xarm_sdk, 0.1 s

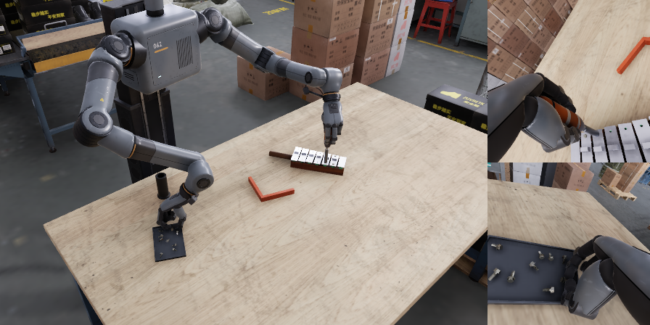R 417 -319 1, 16 -18 -97, -85 -52 -4, 0, tips 17 39 107, 24 53 108, 6 45 64, -14 43 56. L 629 282 156, 1 4 -100, -71 71 2, 21, tips 16 -27 123, 25 -65 124, 6 -65 125, -14 -43 56. Base. Camera 1246 -891 991, -53 60 -59, 75 66 -1
right.set_servo_cartesian([417.1, -319.3, 0.8, -177.4, -13.8, -59.2])
right.set_gripper_position(0)
right.move_thumb(17.5, 39.3, 106.6)
right.move_index(24.5, 53.1, 108.3)
right.move_middle(5.6, 44.9, 63.6)
right.move_ring(-13.5, 42.7, 56.4)
left.set_servo_cartesian([628.5, 281.9, 155.8, 178.8, 2.4, -135.0])
left.set_gripper_position(189)
left.move_thumb(16.1, -27.0, 123.4)
left.move_index(25.2, -65.0, 123.7)
left.move_middle(5.6, -64.8, 124.7)
left.move_ring(-13.5, -42.6, 56.5)
base.move(0.0, 0.0, 0.0)

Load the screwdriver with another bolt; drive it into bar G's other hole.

right.set_servo_cartesian([417.4, -319.3, 1.1, -177.4, -13.8, -59.2])
right.move_thumb(18.1, 42.1, 105.7)
right.move_index(24.5, 48.3, 105.2)
right.move_middle(5.6, 45.0, 63.6)
right.move_ring(-13.4, 42.6, 56.5)
left.set_servo_cartesian([615.7, 277.0, 154.1, 181.3, 8.4, -134.8])
left.set_gripper_position(57)
left.move_thumb(19.8, -57.9, 111.5)
left.move_index(25.2, -50.0, 118.7)
left.move_middle(5.6, -48.9, 117.7)
left.move_ring(-13.4, -42.3, 56.8)
